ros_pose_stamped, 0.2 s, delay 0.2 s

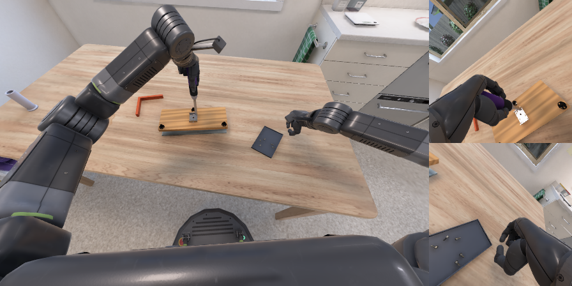R 471 -353 56, 0 1 -100, 99 -12 0, 1, tips 17 36 106, 18 59 108, 7 44 74, -10 40 66, -21 39 60. L 578 40 221, -3 2 -100, -100 9 3, 22, tips 15 -27 124, 23 -61 125, 6 -66 125, -10 -43 56, -22 -41 51. Base. Head -3 53. Camera 107 -6 559, 53 -3 -85, -6 -100 0
right_pose: {position: {x: 0.4708, y: -0.3526, z: 0.0564}, orientation: {x: -0.750, y: -0.662, z: -0.002, w: 0.002}}
right_gripper: {position: 0.0006}
right_thumb: {thumb_x: 0.0171, thumb_y: 0.0356, thumb_z: 0.1060}
right_index: {index_x: 0.0182, index_y: 0.0587, index_z: 0.1078}
right_middle: {middle_x: 0.0065, middle_y: 0.0437, middle_z: 0.0743}
right_ring: {ring_x: -0.0099, ring_y: 0.0402, ring_z: 0.0661}
right_little: {little_x: -0.0212, little_y: 0.0387, little_z: 0.0596}
left_pose: {position: {x: 0.5783, y: 0.0398, z: 0.2209}, orientation: {x: 0.676, y: -0.737, z: -0.018, w: 0.007}}
left_gripper: {position: 0.0216}
left_thumb: {thumb_x: 0.0147, thumb_y: -0.0267, thumb_z: 0.1238}
left_index: {index_x: 0.0233, index_y: -0.0612, index_z: 0.1249}
left_middle: {middle_x: 0.0063, middle_y: -0.0655, middle_z: 0.1246}
left_ring: {ring_x: -0.0105, ring_y: -0.0433, ring_z: 0.0563}
left_little: {little_x: -0.0220, little_y: -0.0414, little_z: 0.0510}
base: {forward: 0.0000, left: 0.0000, turn_left: 0.000}
head: {pan: -0.059, tilt: 0.922}

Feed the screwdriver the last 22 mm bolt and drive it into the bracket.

right_pose: {position: {x: 0.4707, y: -0.3527, z: 0.0565}, orientation: {x: -0.750, y: -0.662, z: -0.002, w: 0.002}}
right_gripper: {position: 0.0008}
right_thumb: {thumb_x: 0.0172, thumb_y: 0.0354, thumb_z: 0.1061}
right_index: {index_x: 0.0182, index_y: 0.0586, index_z: 0.1078}
right_middle: {middle_x: 0.0065, middle_y: 0.0437, middle_z: 0.0744}
right_ring: {ring_x: -0.0099, ring_y: 0.0402, ring_z: 0.0658}
right_little: {little_x: -0.0210, little_y: 0.0386, little_z: 0.0596}
left_pose: {position: {x: 0.5767, y: 0.0398, z: 0.2131}, orientation: {x: 0.676, y: -0.737, z: -0.018, w: 0.006}}
left_gripper: {position: 0.0067}
left_thumb: {thumb_x: 0.0159, thumb_y: -0.0508, thumb_z: 0.1158}
left_index: {index_x: 0.0217, index_y: -0.0520, index_z: 0.1218}
left_middle: {middle_x: 0.0057, middle_y: -0.0543, middle_z: 0.1196}
left_ring: {ring_x: -0.0102, ring_y: -0.0430, ring_z: 0.0559}
left_little: {little_x: -0.0213, little_y: -0.0406, little_z: 0.0516}
